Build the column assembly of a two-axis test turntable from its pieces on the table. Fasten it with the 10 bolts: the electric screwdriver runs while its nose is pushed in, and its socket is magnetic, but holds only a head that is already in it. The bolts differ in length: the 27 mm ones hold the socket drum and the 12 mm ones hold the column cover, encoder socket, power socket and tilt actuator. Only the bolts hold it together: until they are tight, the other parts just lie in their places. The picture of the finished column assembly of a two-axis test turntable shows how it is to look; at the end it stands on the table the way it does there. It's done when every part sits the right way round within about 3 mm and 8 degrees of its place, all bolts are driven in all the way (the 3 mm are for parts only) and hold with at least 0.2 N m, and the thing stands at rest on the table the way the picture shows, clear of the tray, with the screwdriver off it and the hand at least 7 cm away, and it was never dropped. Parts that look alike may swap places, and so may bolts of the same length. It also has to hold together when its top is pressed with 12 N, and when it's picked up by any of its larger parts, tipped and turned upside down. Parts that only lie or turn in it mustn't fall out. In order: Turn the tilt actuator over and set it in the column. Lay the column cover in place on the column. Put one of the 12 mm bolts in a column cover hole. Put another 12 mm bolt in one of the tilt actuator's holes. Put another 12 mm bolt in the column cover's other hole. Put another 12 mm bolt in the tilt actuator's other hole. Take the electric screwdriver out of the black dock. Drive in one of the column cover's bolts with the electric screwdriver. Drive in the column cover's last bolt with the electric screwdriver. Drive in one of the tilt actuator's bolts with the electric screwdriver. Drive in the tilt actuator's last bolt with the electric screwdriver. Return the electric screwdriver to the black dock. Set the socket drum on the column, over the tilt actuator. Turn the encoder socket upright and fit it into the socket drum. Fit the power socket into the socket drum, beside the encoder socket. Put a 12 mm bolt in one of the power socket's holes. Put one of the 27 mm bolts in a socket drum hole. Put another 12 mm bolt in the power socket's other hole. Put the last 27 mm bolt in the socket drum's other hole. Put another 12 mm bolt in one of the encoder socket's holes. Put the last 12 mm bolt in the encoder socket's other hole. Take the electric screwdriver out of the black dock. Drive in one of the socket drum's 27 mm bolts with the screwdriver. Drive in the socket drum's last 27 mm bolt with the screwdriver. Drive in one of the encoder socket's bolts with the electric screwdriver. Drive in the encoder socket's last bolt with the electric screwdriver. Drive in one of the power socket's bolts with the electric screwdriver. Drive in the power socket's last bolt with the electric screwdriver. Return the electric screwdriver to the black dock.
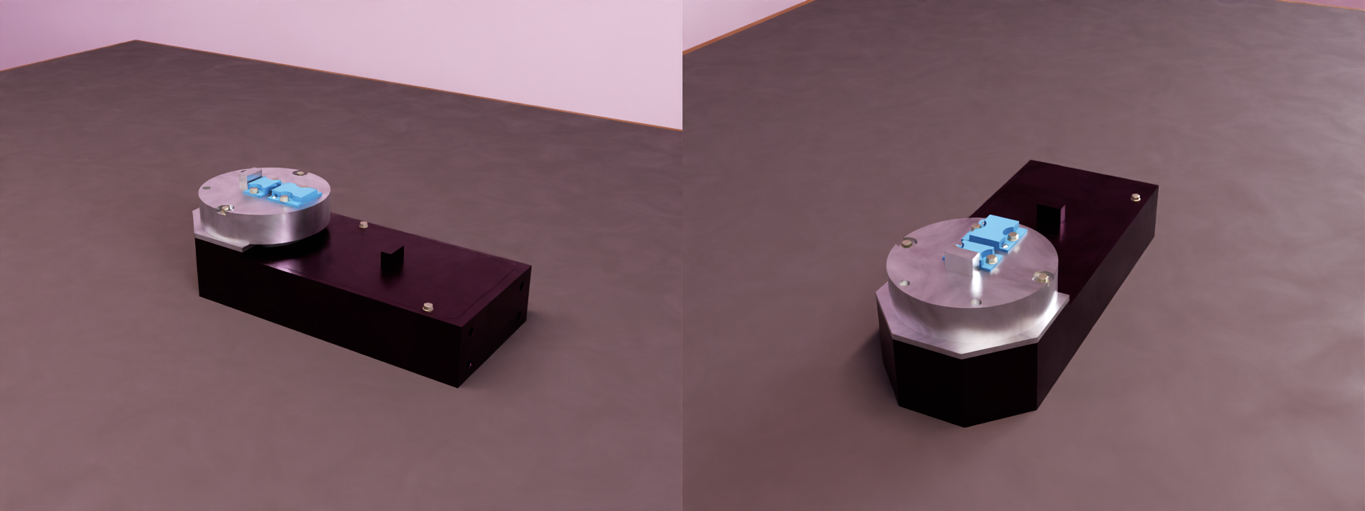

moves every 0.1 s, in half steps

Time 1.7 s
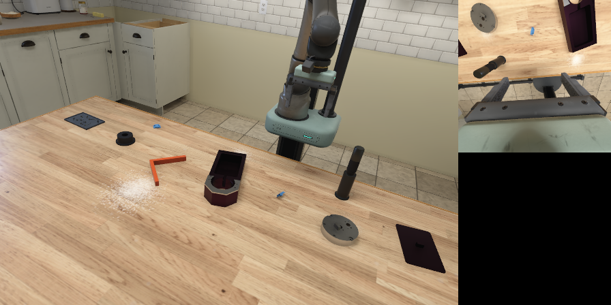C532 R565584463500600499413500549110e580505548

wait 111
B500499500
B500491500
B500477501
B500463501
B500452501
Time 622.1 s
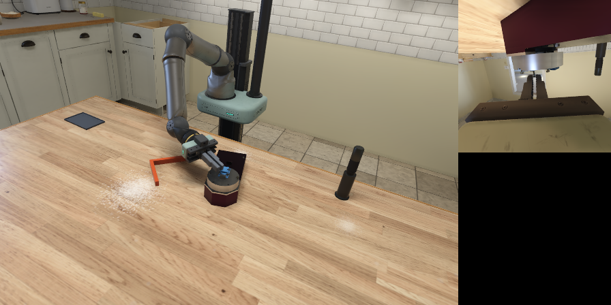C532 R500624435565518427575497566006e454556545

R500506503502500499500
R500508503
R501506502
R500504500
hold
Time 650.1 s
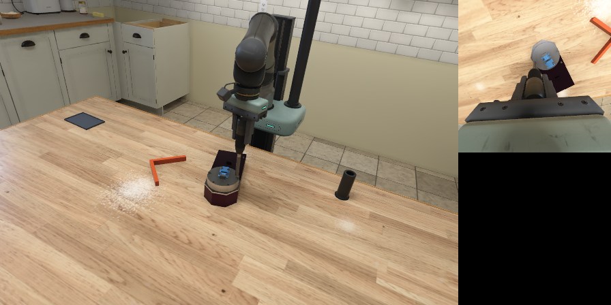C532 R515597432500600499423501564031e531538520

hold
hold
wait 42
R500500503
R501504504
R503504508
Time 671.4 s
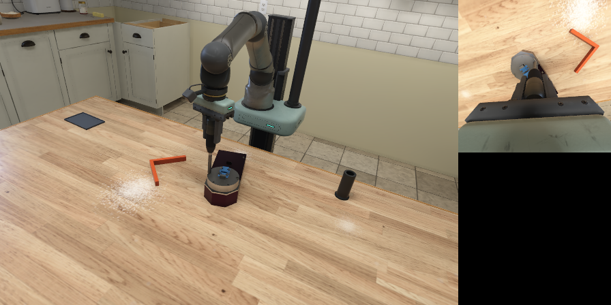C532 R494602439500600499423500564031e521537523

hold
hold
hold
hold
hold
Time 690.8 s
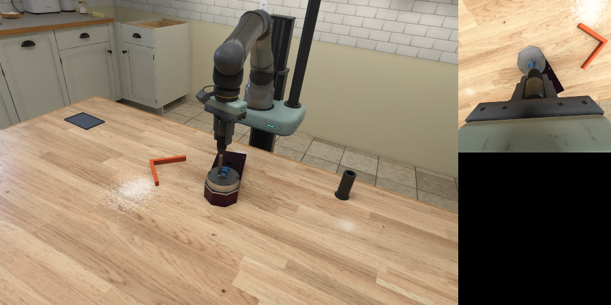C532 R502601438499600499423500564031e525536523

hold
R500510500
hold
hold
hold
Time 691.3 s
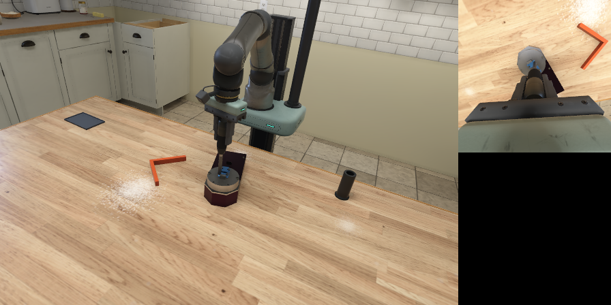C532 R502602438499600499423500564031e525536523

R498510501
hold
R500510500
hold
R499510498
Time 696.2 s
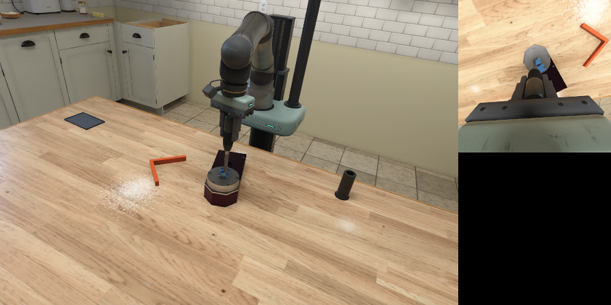C532 R506596434500600499423500564031e527538521

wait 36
R501500502
R502500503
R504502505
R503504508
R504506509
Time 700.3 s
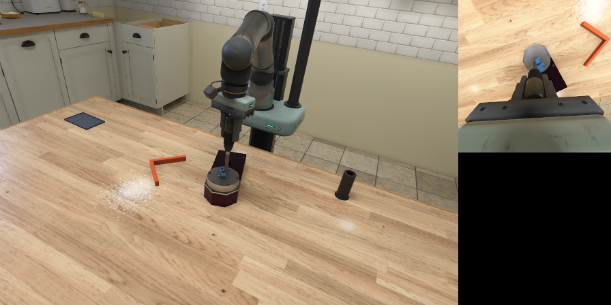C532 R507598436500600499423500564031e527537522

R504506509
R502504506
R501506504
R501506502
R502504499
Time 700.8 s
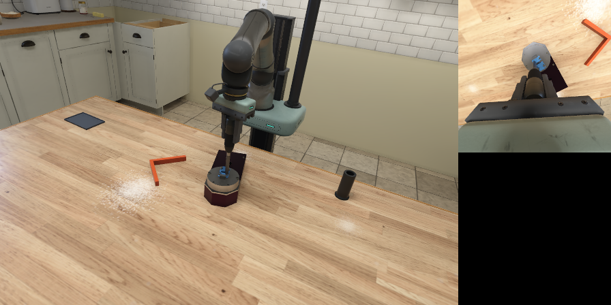C532 R507599437500600499423500564031e528535523

R502502499
R502502499
R503502498
R505500496
hold
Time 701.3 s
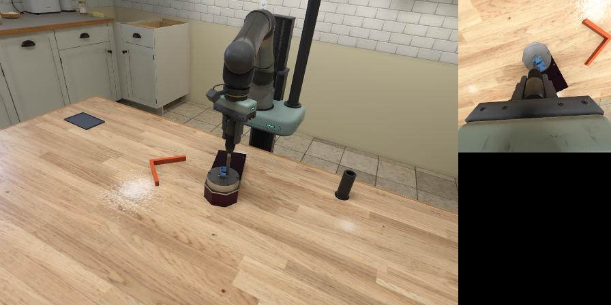C532 R508600436499600499423500564031e528536523

hold
hold
R500502500
hold
R502504499
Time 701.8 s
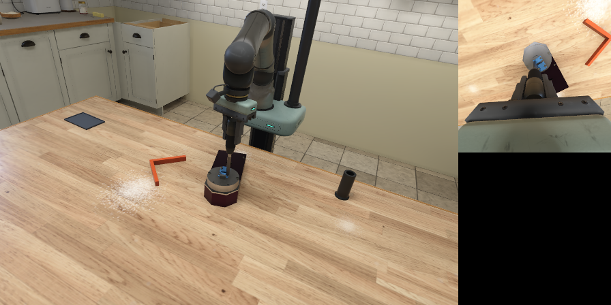C532 R508600436499600499423500564031e528535523

R500504500
R500506500
R500510500
R502510499
R502510499
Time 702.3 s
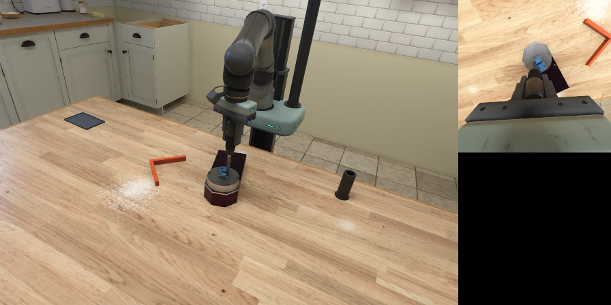C532 R508601436499600499423500564031e528536523

hold
hold
R502510499
hold
hold
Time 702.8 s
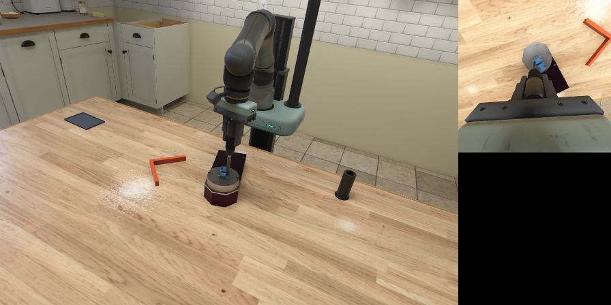C532 R508601436499600499423500564031e528536522

hold
hold
hold
hold
hold
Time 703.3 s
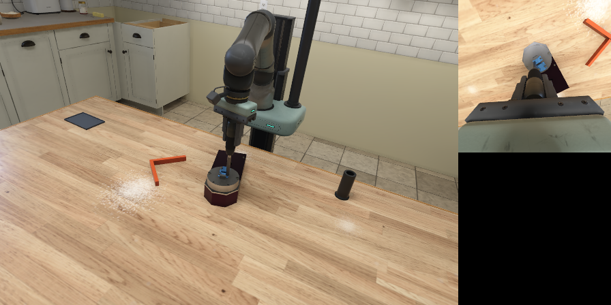C532 R508601436499600499423500564031e528536522

R500510500
hold
R500510500
hold
R500510500
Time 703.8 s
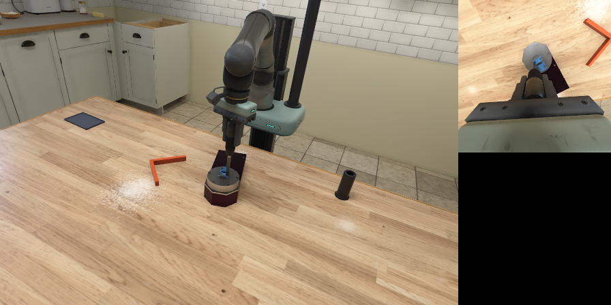C532 R508601437499600499423500564031e528535523

hold
R499512498
hold
R500510500
hold
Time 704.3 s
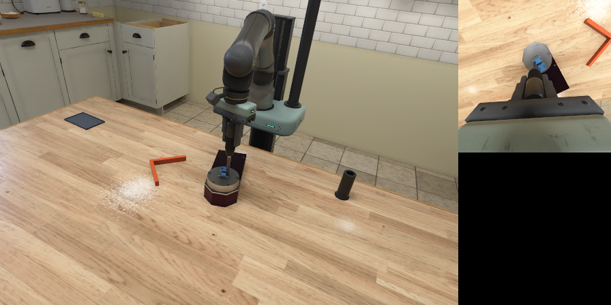C532 R508602437499600499423500564031e528536523

R502510499
hold
hold
R500510500
hold
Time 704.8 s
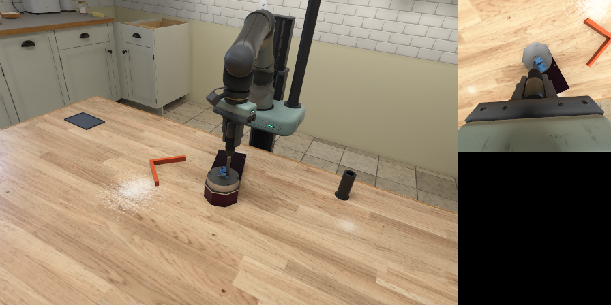C532 R508602437499600499423500564031e528536523

hold
hold
hold
hold
hold
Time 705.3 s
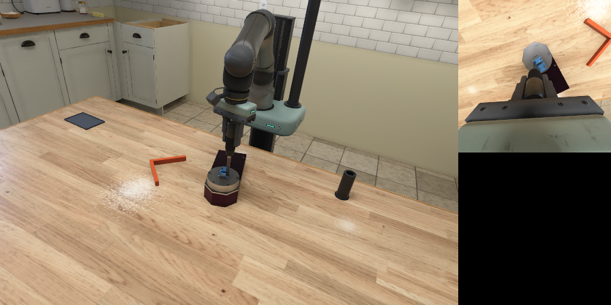C532 R508602437499600499423500564031e528536523

R500510500
hold
hold
hold
hold
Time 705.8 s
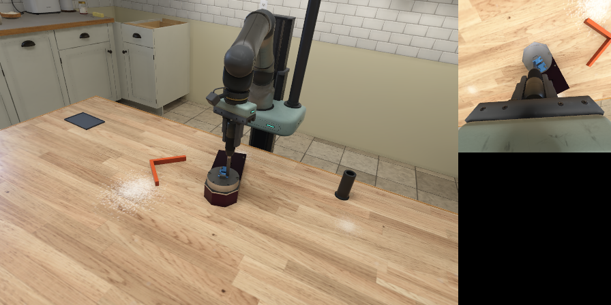C532 R508602437499600499423500564031e528535523

hold
hold
R500510500
hold
R500510500
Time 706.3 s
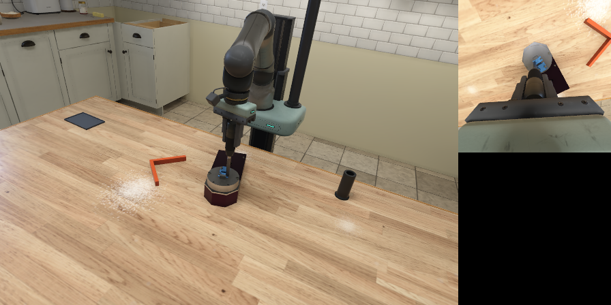C532 R508602437499600499423500564031e528535523

hold
R499510498
hold
R500510500
hold
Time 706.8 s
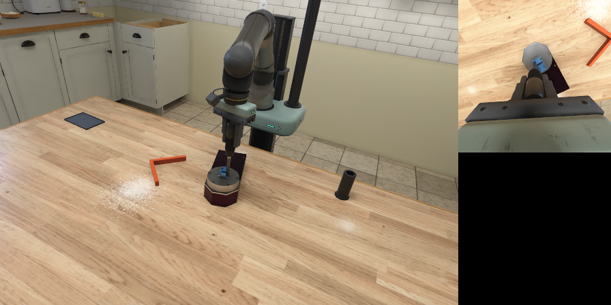C532 R508602436499600499423500564031e528536522

hold
hold
hold
hold
hold
R500506500
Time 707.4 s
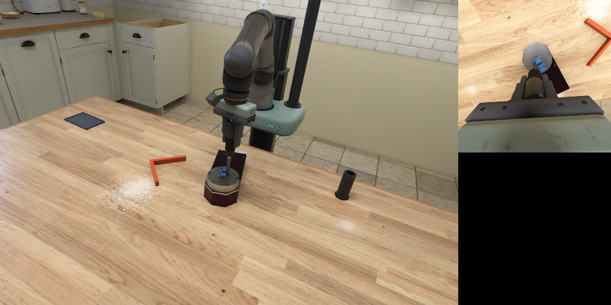C532 R508602436499600499423500564031e528536523

R500502500
R500496500
R500490500
R500480500
R500470503
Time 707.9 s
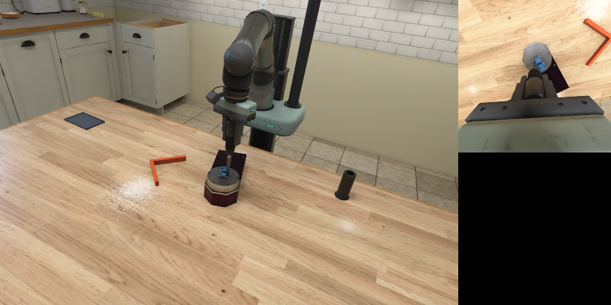C532 R508600436500600499423500564031e528536523

R498474511
R496484515
R499490518
R497498517
R500502513
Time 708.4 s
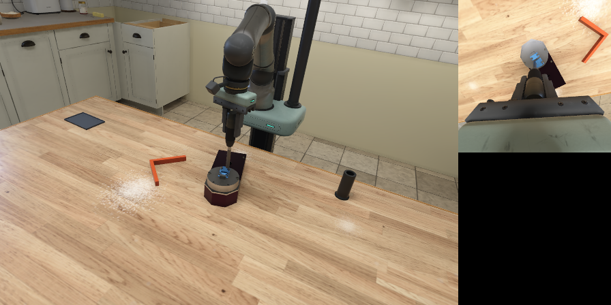C532 R507596440500600499423500564031e528531526

R499502508
R501502504
hold
hold
hold
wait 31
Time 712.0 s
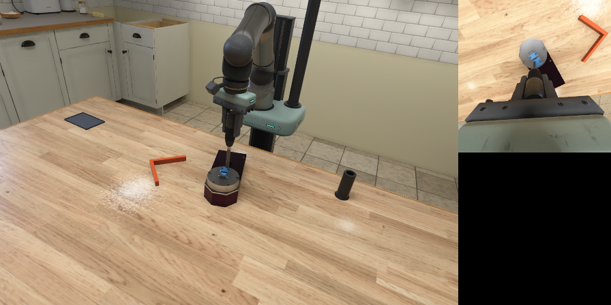C532 R507597441500600499423500564031e528530527

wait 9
R502502503
R505504506
R508504507
R508504507
R505506506
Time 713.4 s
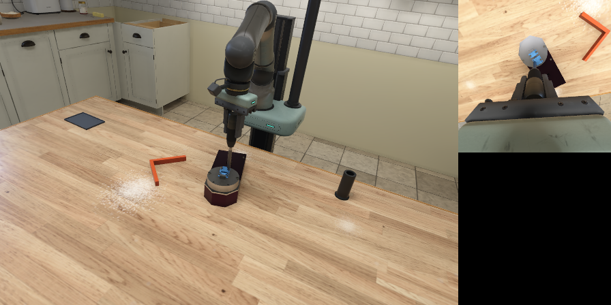C532 R509598443500600499423500564031e529529529

R504506505
R501506502
R500506500
R500506500
R500508500
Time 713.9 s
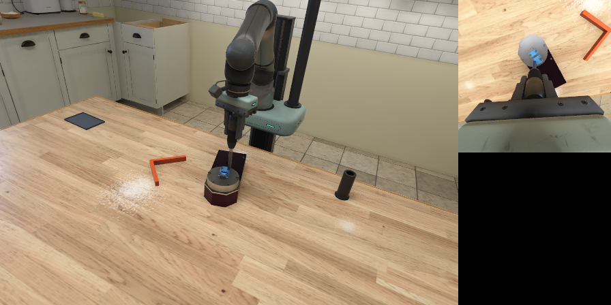C532 R509600443500600499423500564031e529529529

R500510500
R498512501
R500512500
R500514500
hold
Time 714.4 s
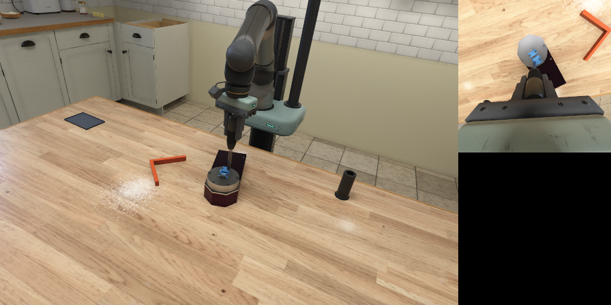C532 R509601444499600499423500564031e529529529

hold
R502512499
hold
R502508499
hold
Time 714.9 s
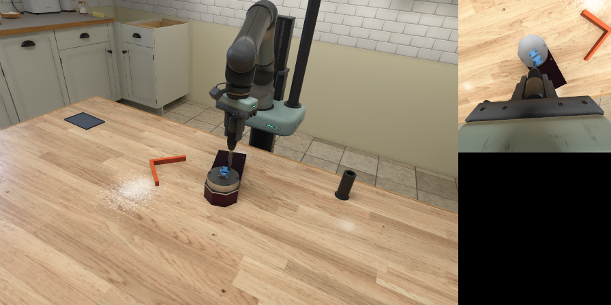C532 R509601443499600499423500564031e530529529

hold
hold
hold
hold
R500510500
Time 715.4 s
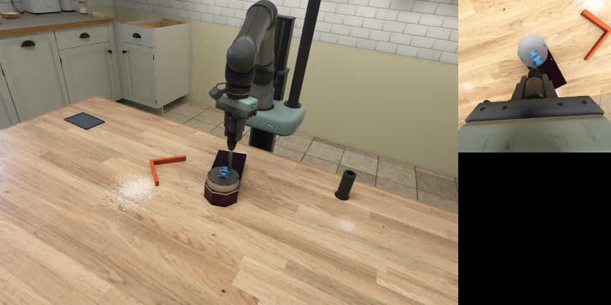C532 R509601443499600499423500564031e530529529

hold
R500510500
hold
R500510500
hold
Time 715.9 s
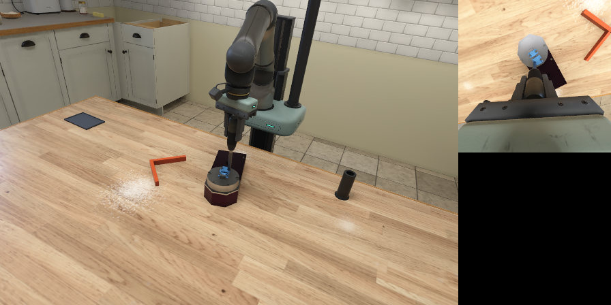C532 R509601444499600499423500564031e529529529

hold
hold
hold
hold
hold
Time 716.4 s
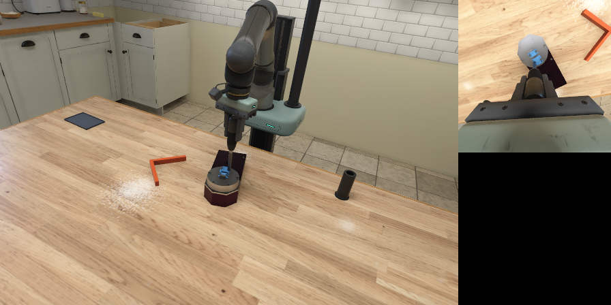C532 R509601444499600499423500564031e529529529

hold
hold
R500510500
hold
hold
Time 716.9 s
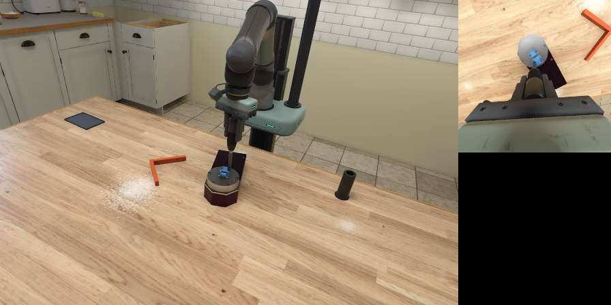C532 R509602444499600499423500564031e529529529

R502510499
hold
hold
R500510500
R501510502
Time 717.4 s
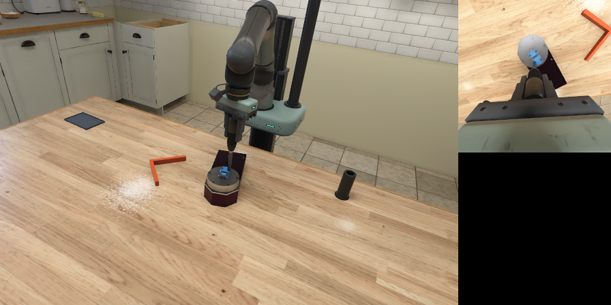C532 R509602444499600499423500564031e530529529

hold
R500510500
hold
hold
hold
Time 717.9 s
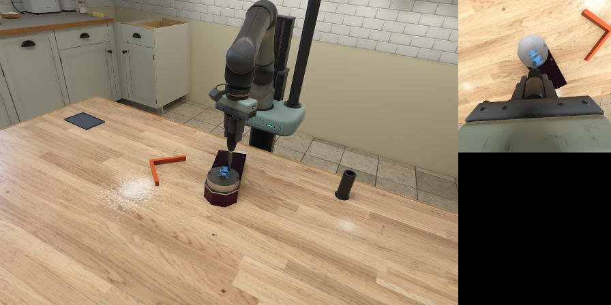C532 R509602444499600499423500564031e529529529

R499508498
hold
hold
hold
R502510499
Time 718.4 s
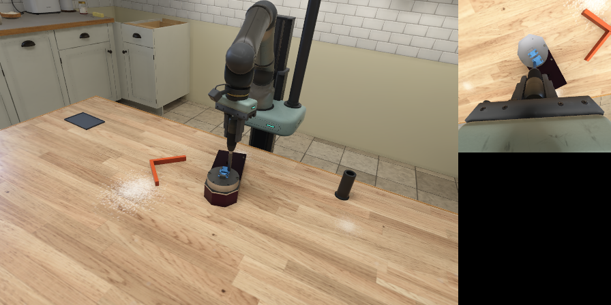C532 R509602443500600499423500564031e529529528

hold
hold
hold
R500510500
hold
R500510500
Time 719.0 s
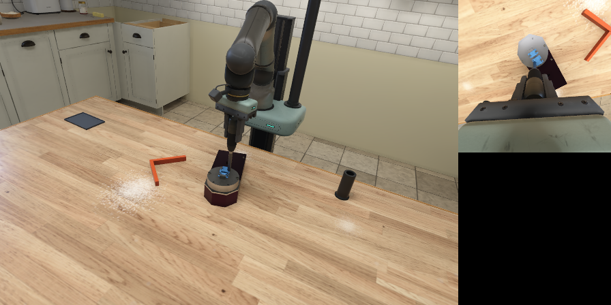C532 R509602443499600499423500564031e529529528

hold
R500512500
hold
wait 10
R500508500
R502504499
